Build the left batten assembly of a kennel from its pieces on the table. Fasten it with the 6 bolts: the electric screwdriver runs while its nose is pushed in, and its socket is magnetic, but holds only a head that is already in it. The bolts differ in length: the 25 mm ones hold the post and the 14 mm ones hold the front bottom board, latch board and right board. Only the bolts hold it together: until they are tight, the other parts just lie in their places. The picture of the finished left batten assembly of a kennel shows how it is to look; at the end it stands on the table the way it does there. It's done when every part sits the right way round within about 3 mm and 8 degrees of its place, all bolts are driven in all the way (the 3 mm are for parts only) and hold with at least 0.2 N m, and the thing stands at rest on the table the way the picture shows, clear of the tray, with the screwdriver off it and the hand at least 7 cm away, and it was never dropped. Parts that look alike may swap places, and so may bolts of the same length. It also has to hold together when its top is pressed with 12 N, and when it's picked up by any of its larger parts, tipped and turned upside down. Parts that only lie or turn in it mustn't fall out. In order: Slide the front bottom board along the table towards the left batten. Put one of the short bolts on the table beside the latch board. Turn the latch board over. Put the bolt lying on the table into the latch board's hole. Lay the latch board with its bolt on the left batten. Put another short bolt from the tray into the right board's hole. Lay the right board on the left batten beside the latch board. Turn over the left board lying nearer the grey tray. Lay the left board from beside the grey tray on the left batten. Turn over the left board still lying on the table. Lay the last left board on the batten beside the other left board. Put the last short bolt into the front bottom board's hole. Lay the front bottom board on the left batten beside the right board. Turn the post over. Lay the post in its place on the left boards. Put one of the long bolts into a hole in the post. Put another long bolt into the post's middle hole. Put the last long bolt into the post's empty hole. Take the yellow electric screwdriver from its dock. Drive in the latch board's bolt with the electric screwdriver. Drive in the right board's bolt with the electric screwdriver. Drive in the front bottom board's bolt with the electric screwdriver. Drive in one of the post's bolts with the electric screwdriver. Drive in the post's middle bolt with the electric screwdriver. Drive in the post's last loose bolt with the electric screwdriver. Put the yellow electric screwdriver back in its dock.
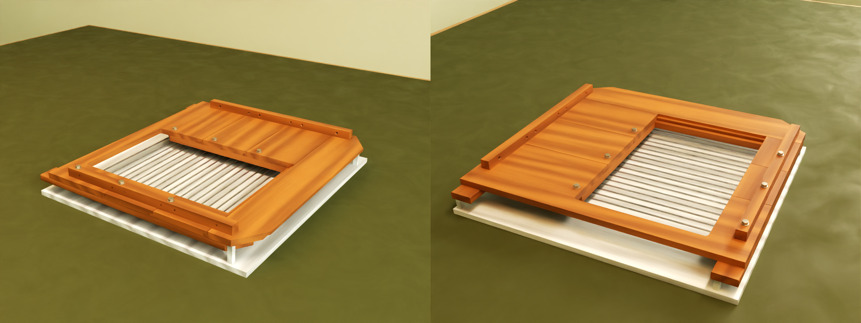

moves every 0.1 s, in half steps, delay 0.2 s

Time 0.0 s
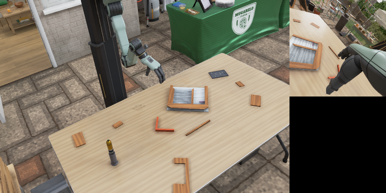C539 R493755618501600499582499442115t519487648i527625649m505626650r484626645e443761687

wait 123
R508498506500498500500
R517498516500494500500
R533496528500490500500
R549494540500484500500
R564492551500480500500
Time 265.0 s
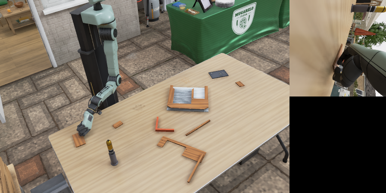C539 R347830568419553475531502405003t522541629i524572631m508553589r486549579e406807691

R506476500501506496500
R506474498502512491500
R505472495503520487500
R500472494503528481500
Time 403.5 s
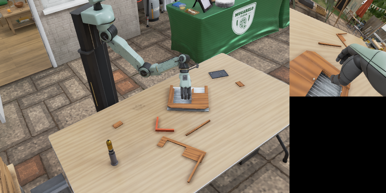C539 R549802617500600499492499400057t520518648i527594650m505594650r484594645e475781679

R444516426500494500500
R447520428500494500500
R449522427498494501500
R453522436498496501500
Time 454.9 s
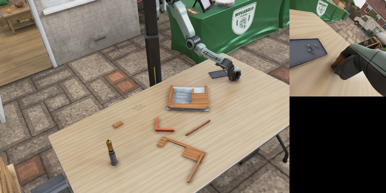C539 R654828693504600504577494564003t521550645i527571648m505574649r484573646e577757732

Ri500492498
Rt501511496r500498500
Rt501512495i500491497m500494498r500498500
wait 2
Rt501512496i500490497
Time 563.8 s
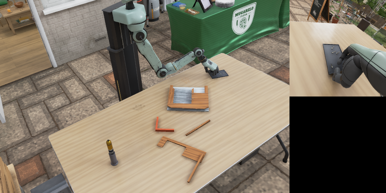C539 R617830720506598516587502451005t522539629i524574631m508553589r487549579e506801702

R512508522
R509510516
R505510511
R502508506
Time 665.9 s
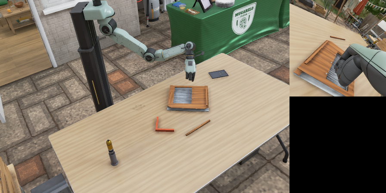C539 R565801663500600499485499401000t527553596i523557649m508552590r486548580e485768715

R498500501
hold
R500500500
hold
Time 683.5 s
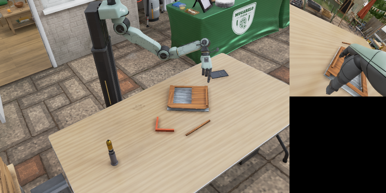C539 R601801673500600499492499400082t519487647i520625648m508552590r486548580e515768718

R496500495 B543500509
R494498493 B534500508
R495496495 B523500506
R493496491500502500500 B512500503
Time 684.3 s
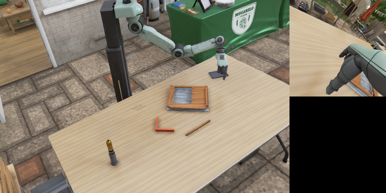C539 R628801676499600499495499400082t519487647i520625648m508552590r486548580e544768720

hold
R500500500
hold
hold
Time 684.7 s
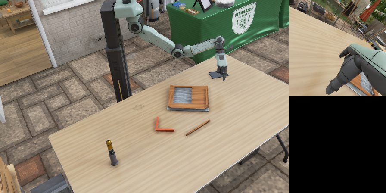C539 R628801675500600499494499400082t519487647i520625648m508552590r486548580e543768720

hold
hold
hold
hold
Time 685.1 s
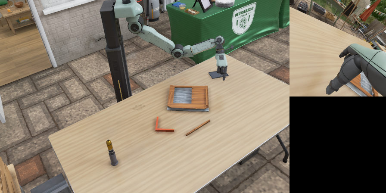C539 R627801675500600499494499400082t519487647i520625648m508552590r486548580e543768720

R499500498t501501500i500499500
R493500491500498500500t500504501i499495501
R484498481t500507501i499493501
R472498466500496500500t500510501i500491501
R461496451500492500500t500511500i500490500
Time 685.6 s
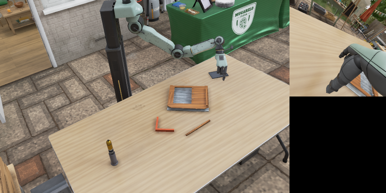C539 R626801674500600499495499400078t520490648i519622649m508552590r486548580e543769719

R451496437500490500500t500511500i500490500
R444496426500488500500t500510500i500490500
R439496423500488500500t500509499i500490497
R439496422500488500500t500510493i500490491
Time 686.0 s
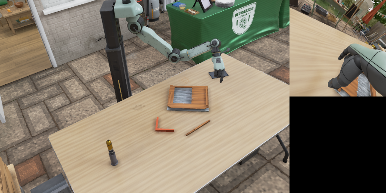C539 R617800662500600499501499400057t520504649i519608650m508552590r486548580e537775714

R439498422500488500500t501511485i501490486
R439500422500488500500t501509484i502491485
R437502422498488501500t501506488i502491490
R437502422498488501500t502506494i502491496
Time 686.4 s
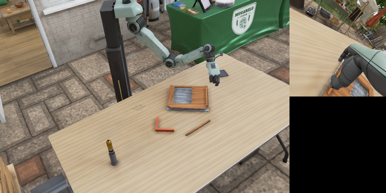C539 R606799646500600499510499401038t520517642i520595640m508552590r486548580e527782706

R439504423500488500500t501508497i501490499
R441506423500488500500t501510499i501495500
R439510423500488500500i501495500
R437510424500488500500t500505500i500496500
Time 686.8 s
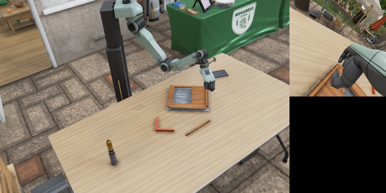C539 R592800629500600499520499402023t522526629i523582631m508552590r486548580e518785698

R437506422498488501500i500499500
R439506422498488501500t500500498i501496498m500500498r500500498
R439508422500488500500t501506497i502490496m500500496r500500496
R439510422499490498500t501512495i502485494
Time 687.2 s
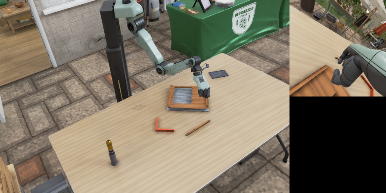C539 R577802609500600499530499405012t522534629i523578631m508552590r486548580e510787690

R439512422499490498500t501512496m500500496r500500496
R439512423498488501500t499497503i498508504m500500503r500500503
R438514426498488501500m500500503
R438516426499488498500i498510504
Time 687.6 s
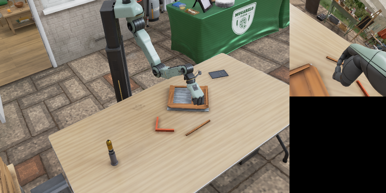C539 R564804592500600500539500408000t523545624i526564625m508552585r486548575e502786681

R440518425499488498500m499500502
R440520425498488501500
R442522425498488501500
R444522424498490499500
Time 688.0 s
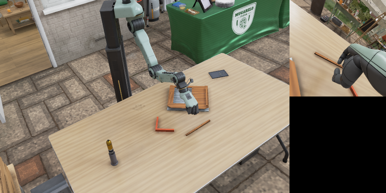C539 R550808575500600500548500412008t522537629i524576631m508552589r486548580e495782672

R448518433498490499500
R455516444500492500500
R468512459500494500500
R480506474498496499500
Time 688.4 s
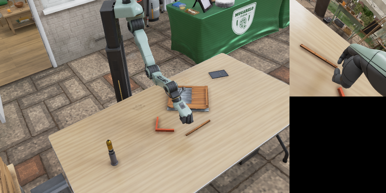C539 R538813559500600500555500416008t522537629i523576631m508552590r486548580e489775662

R491504490
R498500499
hold
hold
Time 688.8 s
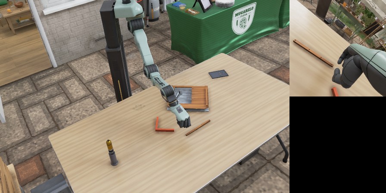C539 R534814554501600499557499418008t522537629i523576631m508552590r486548580e487771657

hold
hold
hold
hold
hold
hold
R500500500
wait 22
R498500499
B500500502
R495500497 B500500504
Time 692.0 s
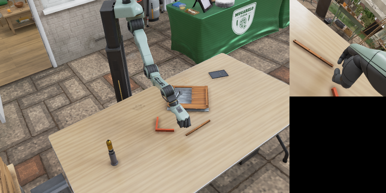C539 R534814554501600499557499418008t522537629i523576631m508552590r486548580e487771657

R495500497 B500500506
R491498496500502500500 B500500508
R486498496 B500500509
R483500492500504500500 B500500511
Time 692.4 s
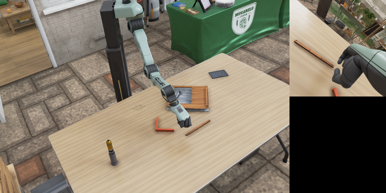C539 R536814554501600499558499418008t522537629i523576631m508552590r486548580e487771657

R478500489500504500500 B500500512
R473500487500504500500 B500500514
R471500485500504500500 B500500515
R469498484500506500500 B500500516
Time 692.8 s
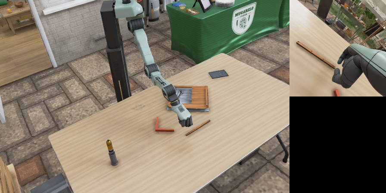C539 R537814555501600499558499419008t522537629i523576631m508552590r486548580e488771658

R464498481500506500500 B500500517
R459500480500506500500 B500500518
R457500479500506500500 B500500520
R454500477498508501500 B500500521
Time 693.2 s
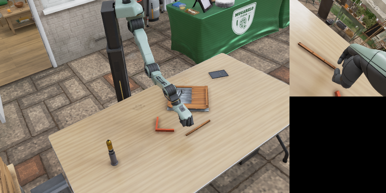C539 R539814556501600499559499419008t522537629i523576631m508552590r486548580e489770658

R454500477499508502500 B500500521
R450500477501508502500 B500500522
R447498473500508500500 B500500523
R446500471500508500500 B500500523
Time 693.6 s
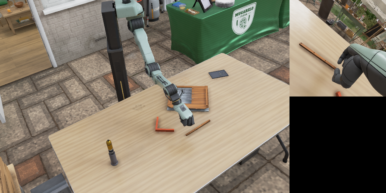C539 R540814557501600499560499420008t522537629i523576631m508552590r486548580e489769659

R444500472500510500500 B500500523
R442498470500510500500 B500500524
R442500472500508500500 B500500524
R442500470498510501500 B500500524
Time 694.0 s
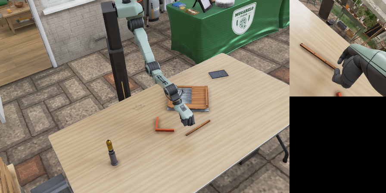C539 R541814557501600500560499420008t522537629i523576631m508552590r486548580e490767659

R441498469498510501500 B500500524
R442498470500510500500 B500500523
R442500470500510500500 B500500523
R442500470500508500500 B500500523
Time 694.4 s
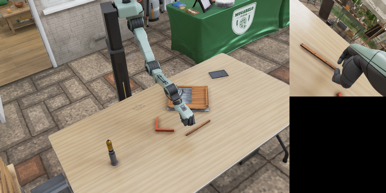C539 R541814558501600499560499420008t522537629i523576631m508552590r486548580e490765660

R444498470500508500500 B500500522
R444500472500510500500 B500500521
R444500472498510501500 B500500520
R447500473499508502500 B500500520
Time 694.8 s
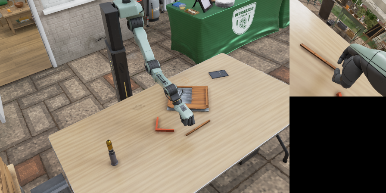C539 R541814557501600500560499420008t522537629i523576631m508552590r486548580e490763660

R452498476501508502500 B500500519
R454498476500508500500 B500500517
R452500476500508500500 B500500516
R454500477500508500500 B500500515
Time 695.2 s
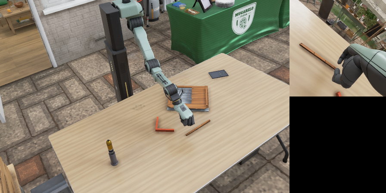C539 R540814557501600499560499420008t522537629i523576631m508552590r486548580e490761660

R461498480500506500500 B500500513
R464500483500506500500 B500500511
R467500484498506501500 B500500510
R472500487498504501500 B500500509
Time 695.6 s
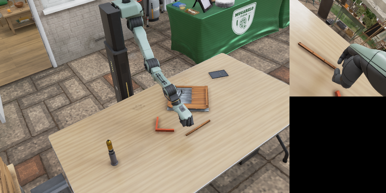C539 R539814556501600500559499419008t522537629i523576631m508552590r486548580e489759659

R476498488500504500500 B500500508
R478500487 B500500506
R481500491500502500500 B500500504
R484500494500502500500
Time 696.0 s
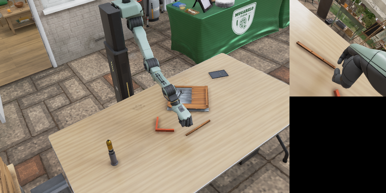C539 R537814556501600499558499419008t522537629i523576631m508552590r486548580e488759659

R488498495500502500500
R493500496 B501500498
B502500496
B502500495
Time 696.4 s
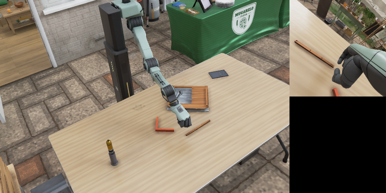C539 R535814554501600499557499418008t522537629i523576631m508552590r486548580e487758658

B503500493
R502498501500498500500 B504500491
R505498503 B505500490
R510500506500496500500 B506500489
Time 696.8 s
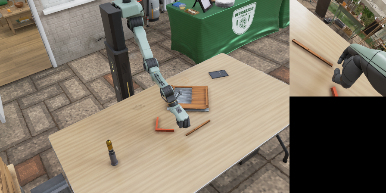C539 R533814553501600499556499417008t522537629i523576631m508552590r486548580e487758658

R515500508 B506500487
R517500508500496500500 B507500486
R517500508500494500500 B508500485
R519498509500494500500 B508500483
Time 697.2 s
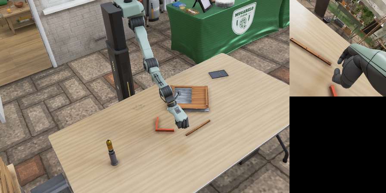C539 R531814552501600499555499417008t522537629i523576631m508552590r486548580e487758658

R522498513500494500500 B509500482
R524500512500494500500 B510500481
R527502513500494500500 B510500480
R527500515500492500500 B510500479
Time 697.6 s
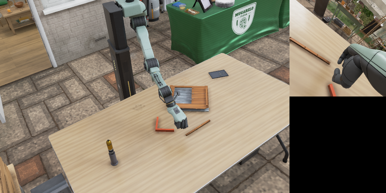C539 R529814552501600499555499416008t522537629i523576631m508552590r486548580e488758658

R529500515500492500500 B511500478
R531500514500492500500 B511500478
R533500516500492500500 B511500477
R534500518500492500500 B512500477
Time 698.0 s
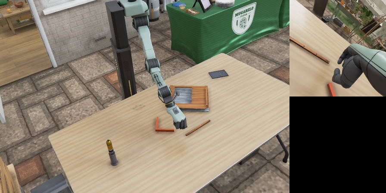C539 R528814551501600499554499416008t522537629i523576631m508552590r486548580e490760659

R534498518500490500500 B512500476
R536498517500490500500 B512500476
R536500517500492500500 B512500476
R538502518500492500500 B512500476
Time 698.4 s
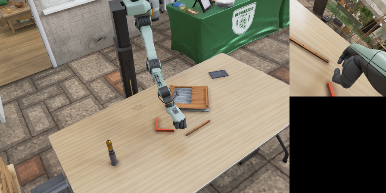C539 R527814551500600499554499416008t522537629i523576631m508552590r486548580e492761659

R538500518501490498500 B512500476
R538498516501490498500 B512500476
R538498516500490500500 B511500476
R538500518500490500500 B511500477
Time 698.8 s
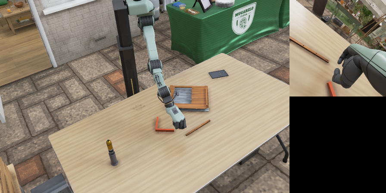C539 R527814551501600499553499415008t522537629i523576631m508552590r486548580e495763660

R538502518500492500500 B511500478
R540500518500492500500 B511500479
R538500518500490500500 B510500479
R535498515500492500500 B510500480
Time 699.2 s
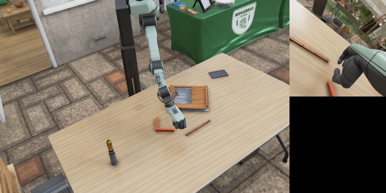C539 R527814552500600499553499415008t522537629i523576631m508552590r486548580e497765660

R533500514502492499500 B509500482
R535500515502492499500 B509500483
R533500516500492500500 B508500484
R529500515500492500500 B507500485
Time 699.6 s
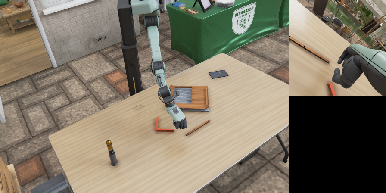C539 R528814552501600499554499416008t522537629i523576631m508552590r486548580e500767660

R527500513500494500500 B507500486
R525498510499496498500 B506500488
R525500510500494500500 B505500490
R524500510500494500500 B505500491
